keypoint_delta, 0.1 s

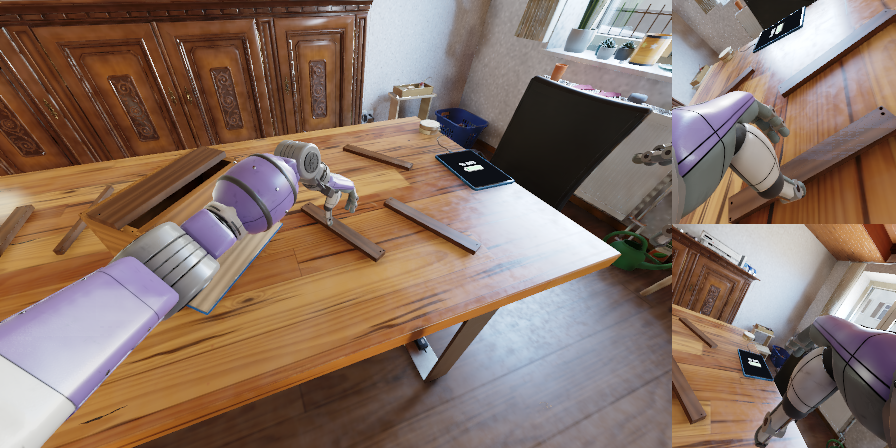R 425 213 285, -3 85 53, 16 -52 84, 96, tips 15 -12 123, 21 106 124, 4 106 125, -13 107 122. L 10 450 525, 1 100 0, -69 1 -72, 61, tips 15 -9 125, 24 -85 126, 6 -85 126, -10 -40 66. Base. Head 11 43. Camera 516, 0 68 73, 100 0 0

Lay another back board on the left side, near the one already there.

R500500500500500500499500500t500500500i500500500m500500500r500500500 L500504500497500497503500503t500500500i500500500m500500500r500500500 E499500
